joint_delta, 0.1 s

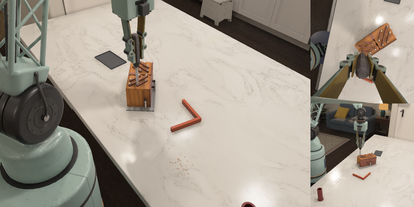R joints 14 17 136 2 26 105, 508 -109 252, 2 1 -100, 87 -50 1, 28. Torso joints 111. Base. Camera -384 -426 822, 73 20 -65, 26 -97 0

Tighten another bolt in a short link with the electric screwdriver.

R499502500494499506472 B500500500
